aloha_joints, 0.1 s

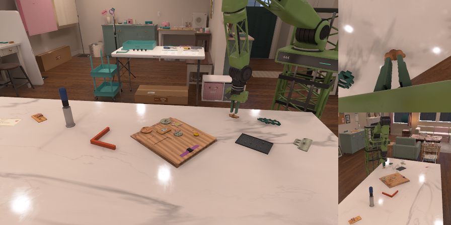R joints 15 62 136 0 -18 -25, 578 -143 22, 1 0 -100, 17 -99 0, 15. Torso joints 816. Base. Camera 1615 403 593, -62 -64 -45, -72 69 0
[0.269, 1.088, 2.365, 0.002, -0.318, -0.436, 0.15, 0.816, 0.000, 0.000, 0.000]

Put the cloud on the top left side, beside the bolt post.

[0.271, 1.106, 2.356, -0.016, -0.324, -0.428, 0.15, 0.816, 0.000, 0.000, 0.000]
